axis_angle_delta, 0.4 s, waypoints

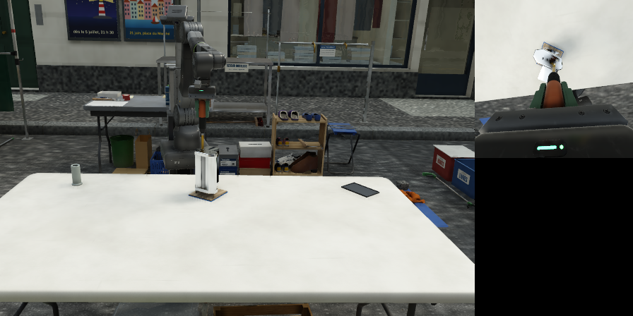R 508 5 1123, -1 1 -100, -29 -96 0, 29. Base. Camera 2295 -313 1518, -92 25 -31, 25 97 2

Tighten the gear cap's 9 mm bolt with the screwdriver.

position: -0.1 0.3 -0.4; rotation: 0.25 -0.96 -0.12 0.4; gripper: 0.0
base: 0.0 0.0 0.0
